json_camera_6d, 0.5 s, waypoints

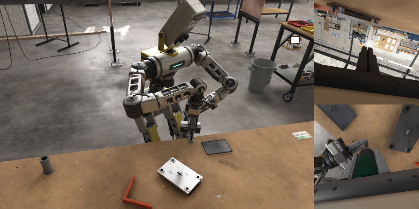R 178 92 1135, 0 82 57, -30 54 -79, 35. L 175 189 1214, -7 66 -75, 100 6 -4, 2. Base. Camera 925, 2 -82 -57
{"right": {"position": [0.178, 0.092, 1.135], "rotation": [0.955, 0.167, -0.246, -0.298, 0.540, -0.787], "gripper": 0.035}, "left": {"position": [0.175, 0.189, 1.214], "rotation": [-0.015, 0.750, 0.661, 0.997, 0.060, -0.045], "gripper": 0.002}, "base": [0.000, 0.000, 0.000]}

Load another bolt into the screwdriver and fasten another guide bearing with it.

{"right": {"position": [0.177, 0.094, 1.137], "rotation": [0.955, 0.166, -0.247, -0.298, 0.537, -0.789], "gripper": 0.025}, "left": {"position": [0.175, 0.186, 1.212], "rotation": [-0.016, 0.757, 0.653, 0.997, 0.060, -0.046], "gripper": 0.000}, "base": [0.000, 0.000, 0.000]}
